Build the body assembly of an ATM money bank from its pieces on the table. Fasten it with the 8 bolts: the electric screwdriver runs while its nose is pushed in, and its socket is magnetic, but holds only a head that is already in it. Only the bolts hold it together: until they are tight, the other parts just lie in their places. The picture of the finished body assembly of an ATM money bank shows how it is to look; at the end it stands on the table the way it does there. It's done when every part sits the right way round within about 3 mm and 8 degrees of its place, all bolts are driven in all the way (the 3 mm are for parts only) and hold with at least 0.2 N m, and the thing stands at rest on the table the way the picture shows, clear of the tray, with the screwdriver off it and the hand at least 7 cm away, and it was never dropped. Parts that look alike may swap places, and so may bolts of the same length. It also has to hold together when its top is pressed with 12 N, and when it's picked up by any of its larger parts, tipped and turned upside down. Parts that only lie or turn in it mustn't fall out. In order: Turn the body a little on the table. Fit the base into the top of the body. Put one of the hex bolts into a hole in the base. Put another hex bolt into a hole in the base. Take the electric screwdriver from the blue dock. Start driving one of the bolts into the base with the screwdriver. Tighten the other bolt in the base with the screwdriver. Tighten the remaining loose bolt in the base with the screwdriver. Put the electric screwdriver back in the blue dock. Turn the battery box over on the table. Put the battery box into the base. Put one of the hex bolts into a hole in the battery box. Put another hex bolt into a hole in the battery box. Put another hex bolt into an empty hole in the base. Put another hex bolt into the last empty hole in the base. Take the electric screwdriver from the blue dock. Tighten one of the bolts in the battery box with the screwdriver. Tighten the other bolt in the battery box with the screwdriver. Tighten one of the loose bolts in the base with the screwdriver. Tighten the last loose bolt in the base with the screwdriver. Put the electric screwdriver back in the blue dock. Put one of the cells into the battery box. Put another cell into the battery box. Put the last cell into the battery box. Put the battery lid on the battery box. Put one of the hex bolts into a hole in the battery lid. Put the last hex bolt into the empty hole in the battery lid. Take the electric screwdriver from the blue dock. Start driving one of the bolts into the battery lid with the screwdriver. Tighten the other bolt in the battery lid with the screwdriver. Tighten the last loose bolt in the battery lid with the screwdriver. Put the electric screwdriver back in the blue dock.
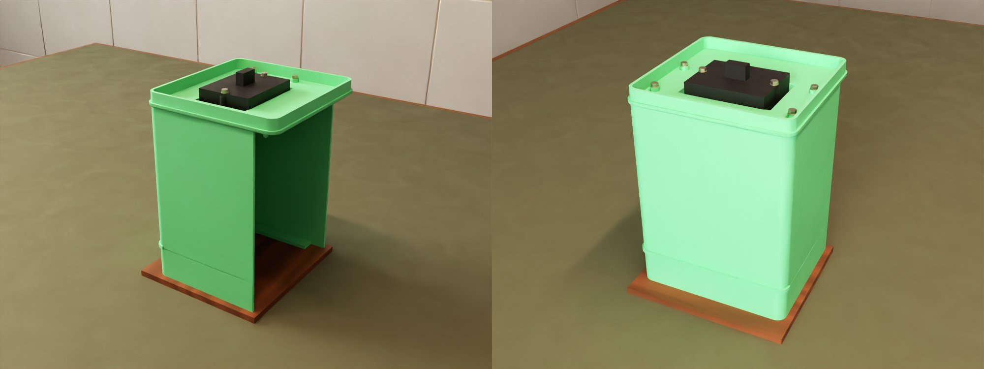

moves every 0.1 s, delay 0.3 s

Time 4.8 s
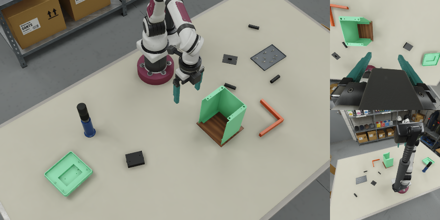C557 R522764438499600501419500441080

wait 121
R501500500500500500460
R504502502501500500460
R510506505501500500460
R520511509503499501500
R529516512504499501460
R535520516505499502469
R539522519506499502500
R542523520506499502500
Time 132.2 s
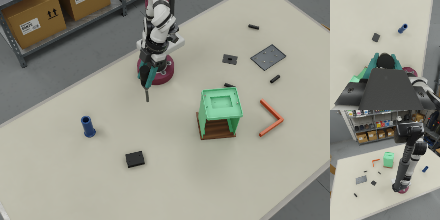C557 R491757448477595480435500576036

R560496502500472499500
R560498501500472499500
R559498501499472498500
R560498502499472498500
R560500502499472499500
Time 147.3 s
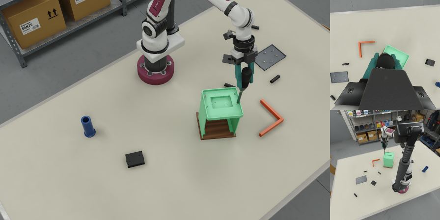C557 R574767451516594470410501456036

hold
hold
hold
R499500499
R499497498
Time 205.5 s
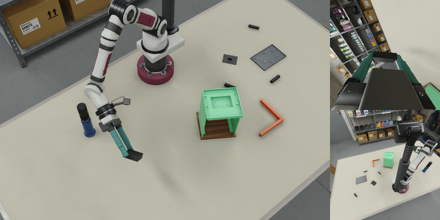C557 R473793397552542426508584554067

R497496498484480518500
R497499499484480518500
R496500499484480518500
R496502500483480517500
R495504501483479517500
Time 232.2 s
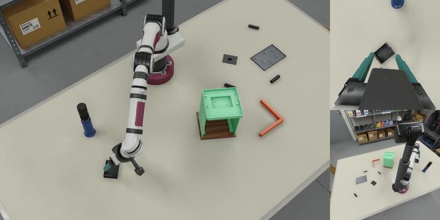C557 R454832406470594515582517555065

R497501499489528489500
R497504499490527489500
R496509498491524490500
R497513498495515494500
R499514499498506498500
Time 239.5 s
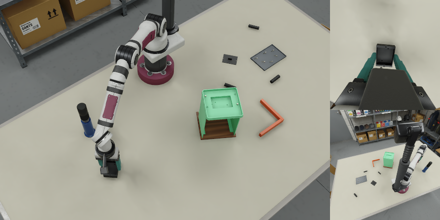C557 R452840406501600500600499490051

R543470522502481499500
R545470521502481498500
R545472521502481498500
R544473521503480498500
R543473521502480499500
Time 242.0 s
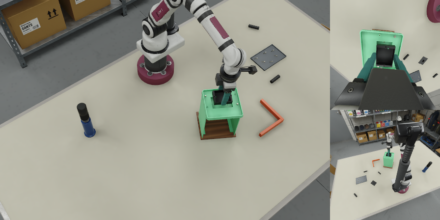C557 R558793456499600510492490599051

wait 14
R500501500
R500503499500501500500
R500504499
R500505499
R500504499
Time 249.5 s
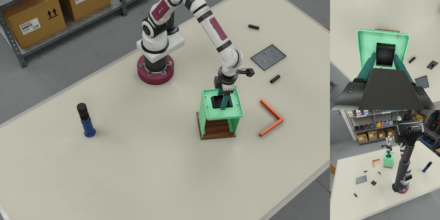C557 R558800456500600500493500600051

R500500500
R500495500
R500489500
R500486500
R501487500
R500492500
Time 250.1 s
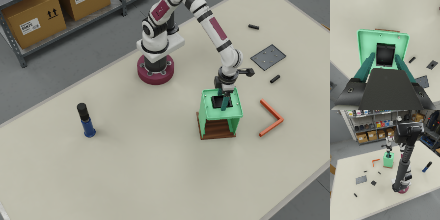C557 R558800456500600500493500600060

hold
hold
hold
hold
hold
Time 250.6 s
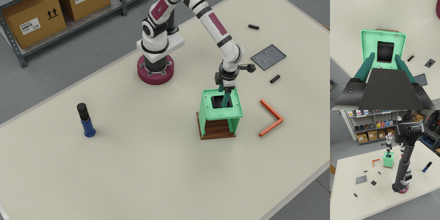C557 R558795456500600500493500600060

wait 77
R500500500500500500460
R502499503500497500460
R505497507500493500460
R509495514500485500460
R514493521500478500469
R518492526500472500500
R520493529501469500500
R521495531501467500500
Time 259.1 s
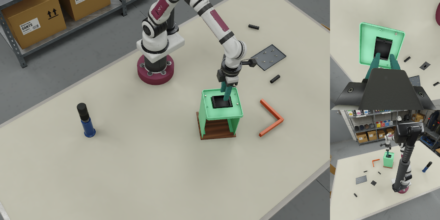C557 R562793461500600499473501596014

R522498532501467500500
R522502533501467500500
R522505533501468499500
R523509534501468499500
R526513535501467500500
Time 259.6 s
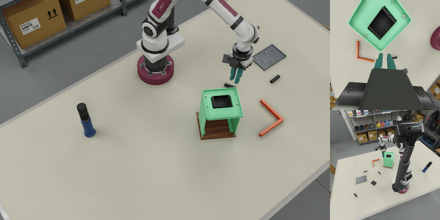C557 R573791477500600499424500565012

R527518535501467500500
R527522535502467500500
R526526536502467500500
R526529536501467499500
R526529536501468499500
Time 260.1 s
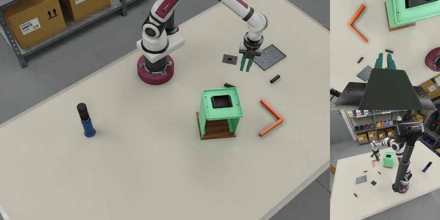C557 R586799495499600500401499511012

R527528536501468499500
R528528537501467499500
R529529538501467499500
R528530537501467499500
R527530536501467499500
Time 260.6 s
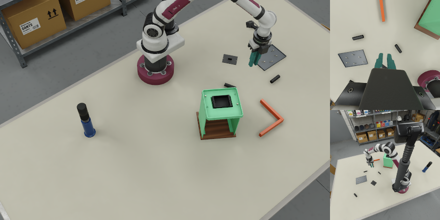C557 R599812512498600500409499459012

R528531537502467499500
R528533537502468499500
R526533535501469498500
R524531532501471498500
R517526523501480499500
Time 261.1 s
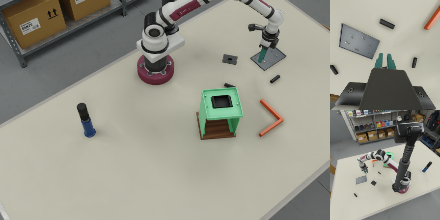C557 R615829533497600500453499412012

R509522512501491499500
R504514503
R501506500
hold
hold
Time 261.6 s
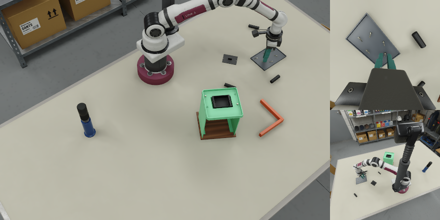C557 R622842543498600500481500402012

hold
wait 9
R500501500
R500505500
R500508499
R500508499
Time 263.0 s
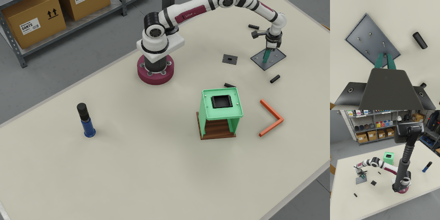C557 R622842543499600500481500402012

R501506500
hold
R500501500
R500501500500500500488
hold
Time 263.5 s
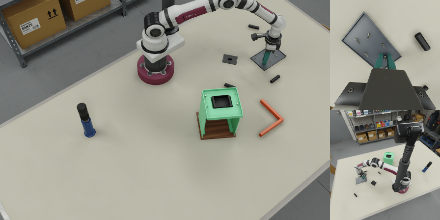C557 R622845542499600500481500402012

hold
hold
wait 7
R499496500499502500500
R499492500499504500500
R500492500500512500500
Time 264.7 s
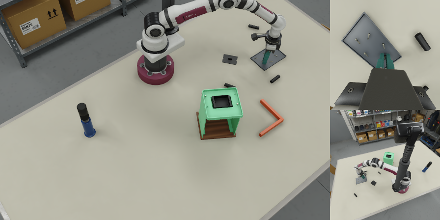C557 R622845543499600500481500402006

R500496499500521500500
R500498499500527500500
R500499500500529500500
R501500500500530500500
R501500500500531500500
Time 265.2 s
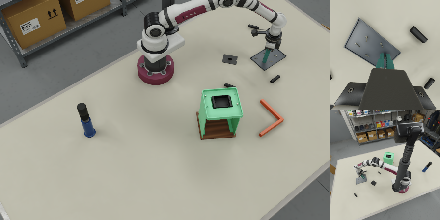C557 R622842542499600500455500411006

R500500500500531500500
R500500500500530500500
R500500500500530499500
R500499501500531499500
R500499501500529500500
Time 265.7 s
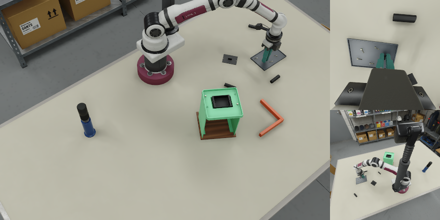C557 R622842542499600500414499448006

R500500500500527500500
R500504500500521500500
R500507501500514500500
R500507501
R500505500500502500514
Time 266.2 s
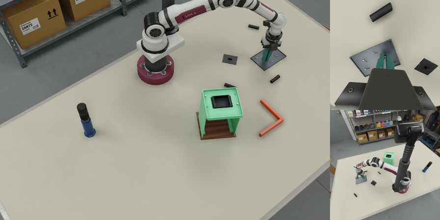C557 R622843543500600501400500495006

R500503500500500500506
hold
hold
hold
hold
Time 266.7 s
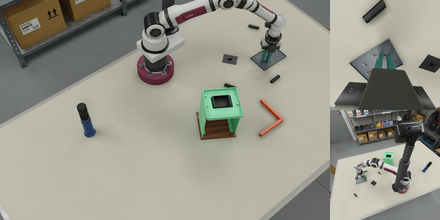C557 R622845543500600500400500501012

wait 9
R500496500
R500490500
R499486500506501503500
R498483500514502509500
R498485501523502510500
R499489502529501507500
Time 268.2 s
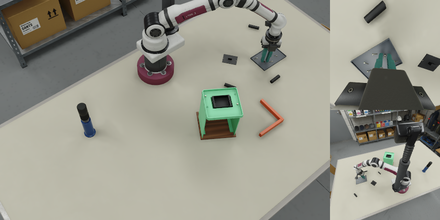C557 R622842543498600503400498501012

R500495502532500502500
R501501502532501499500
R501505501531501497500
R501508500529502495500
R502508500523503494500
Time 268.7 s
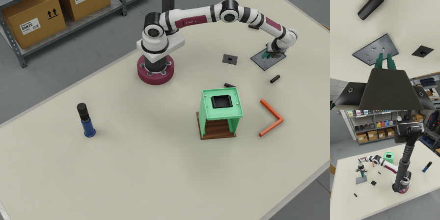C557 R621837544490586550401489499012

R501506500515504494500
R501503499508503496500
hold
hold
hold
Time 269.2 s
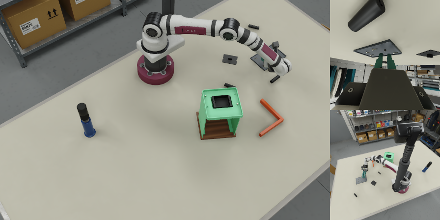C557 R622841543500564577400498501012

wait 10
R500501501
R500505501
R500508502500501500500
R500508502
R500506501
R500504500
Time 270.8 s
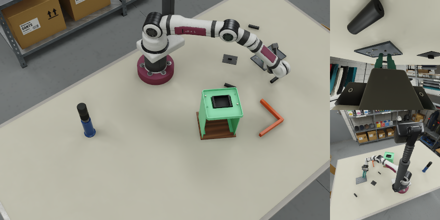C557 R622842544500564577400498501012

hold
R500502500500500500488
hold
hold
hold
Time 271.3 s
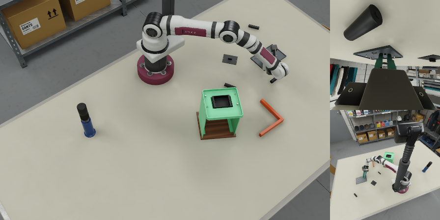C557 R622844544501564577400499502012

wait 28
R499501500
R499496499
R499489498500500500500
R495479491499498495500
R488471482497496488500
R481467473495493482500
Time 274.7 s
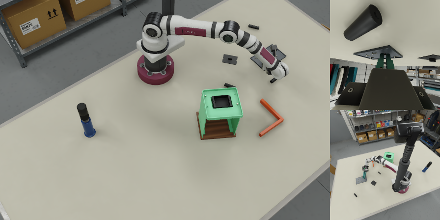C557 R622843544501564577400499502006

R476467467494491478500
R473468463492490477500
R473469463490489478500
R473469462489488479500
R474469461489488480500
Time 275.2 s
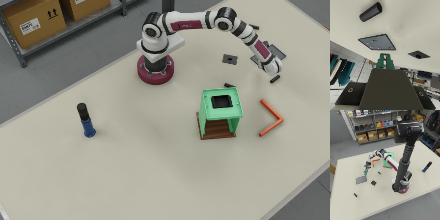C557 R613828531514567573404528493006

R473469460488488480500
R472470460486488481500
R472470460485488482500
R473470459484488483500
R473471459483487485500
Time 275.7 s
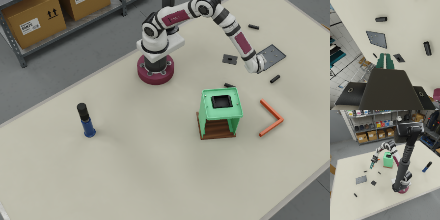C557 R599811511529573562425557467006

R474472459482486486500
R473475457481485487500
R472479455479484487500
R471485453477484487500
R470491451476483487500
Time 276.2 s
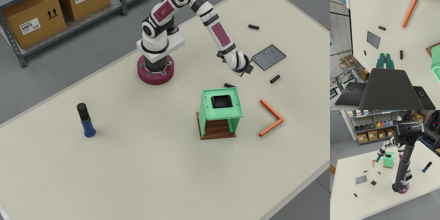C557 R585796490539580546454560435006

R471499451475482488500
R472507453473482490500
R476514459475485494500
R481518467480488497500
R488518479487492499500
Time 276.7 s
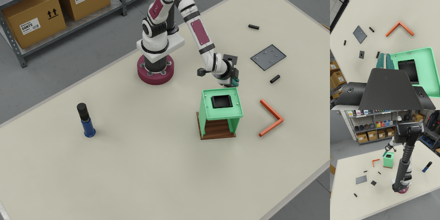C557 R570791466548584525491533406006

R494515490
R499509498498499500500
R500504500
R500501500
hold
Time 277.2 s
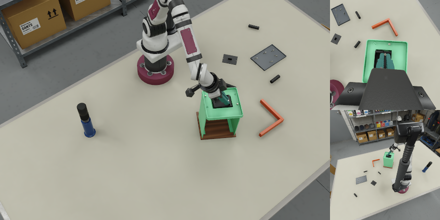C557 R563799454549586512507510401006

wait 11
R500501500
R500502499
hold
hold
hold
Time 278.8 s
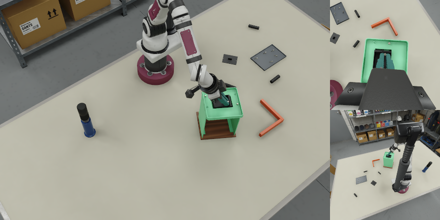C557 R563800454549586512508509401006

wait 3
R500501500
R500503500
R500504500
hold
hold
R500500500
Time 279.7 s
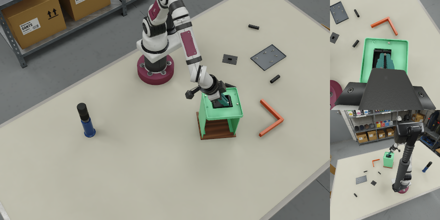C557 R563801454549586512508509401006

hold
hold
R500500500500500500515
R500500500500500500504
hold
R500500501
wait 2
R500499500
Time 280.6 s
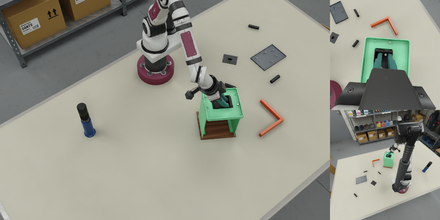C557 R563801454549586512508509401011

R497494500
R494489500
R494486499
R495486498
R497491499
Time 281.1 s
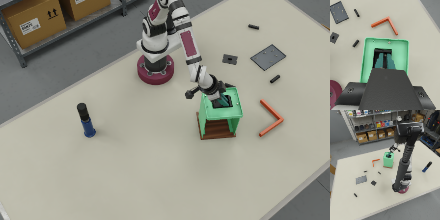C557 R562799454549586512508509401010

hold
hold
R500500500
hold
hold
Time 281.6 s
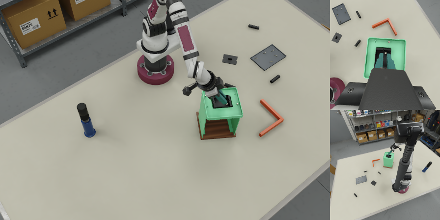C557 R560795454549586512508509401010

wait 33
R500500500500500500505
R502498503
R506495508501499502500
R514491518503497504497
R522487528504496507500
R528488536504496509500
R532492540504497510500
R533498542504497510500
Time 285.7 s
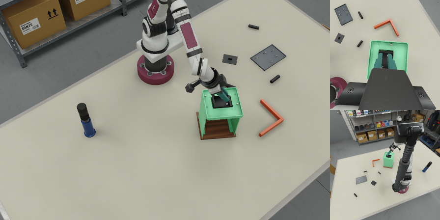C557 R565792459545588515510512401014

R533503544503497510500
R533509545502497510500
R532515543501498509500
R531520540501498508500
R530525538500499507500
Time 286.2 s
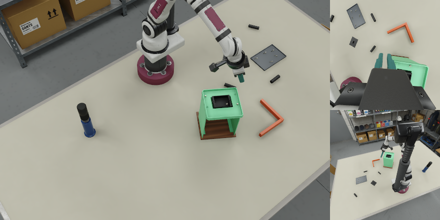C557 R580790478528594521512519402012

R529528537499499506500
R529529537498499506500
R529529538497500505500
R528529538496500504500
R529530538496500504500
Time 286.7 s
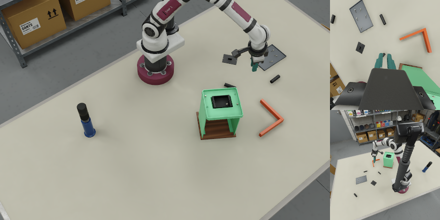C557 R597803501511597521512520403012

R530531538496499503500
R531530537495499502500
R532529535495500502500
R532528535495500501500
R531528536495500500500
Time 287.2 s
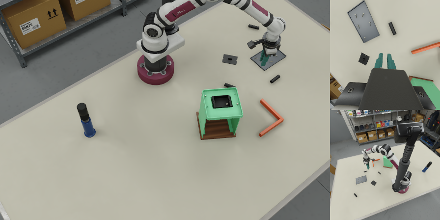C557 R613818520501599513511513401012

R529529535495500499500
R527531533495500499500
R520528523496500499500
R510523511
R504515503
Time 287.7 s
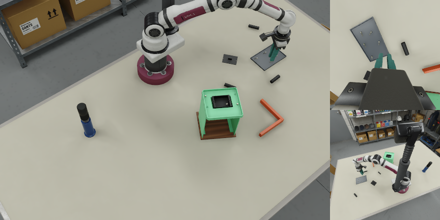C557 R627831537498600504511504401012

hold
R501502500
hold
hold
hold
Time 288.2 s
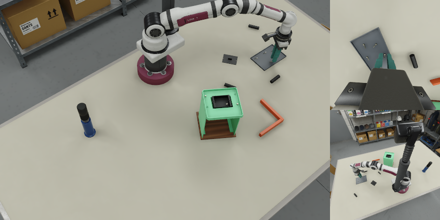C557 R632841543498600500511500401012

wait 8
R500501500
R499505500
R498508500500501499500
R499508500
R500506500
hold
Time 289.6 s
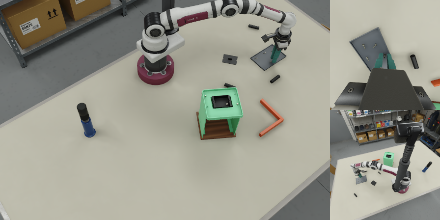C557 R632843543499600500511500401012

R500501500
R500501500500500500488
hold
hold
hold
hold
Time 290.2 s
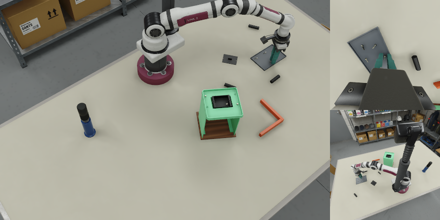C557 R632844543499600500510500401006

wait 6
R499497500500502500500
R499491500500504500500
R499491501500511500500
R500495502500521501500
R500498502500528501500
R500500502500531500500
